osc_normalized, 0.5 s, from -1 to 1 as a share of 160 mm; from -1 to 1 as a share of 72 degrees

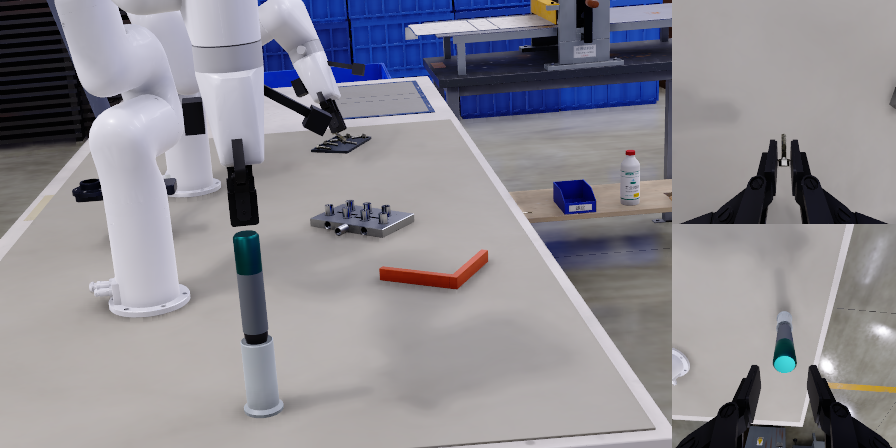R 252 -718 265, 0 0 -100, 9 -100 0, 50. L 381 400 112, 31 -33 -89, -21 -94 27, 14. Camera 347 -1870 588, 1 95 -30, 100 -3 -7

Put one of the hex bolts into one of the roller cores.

[-0.001, 0.000, 0.000, 0.000, 0.000, 0.000, -0.12, 0.048, -0.720, 0.001, 0.027, 0.224, 0.061, 0.99]
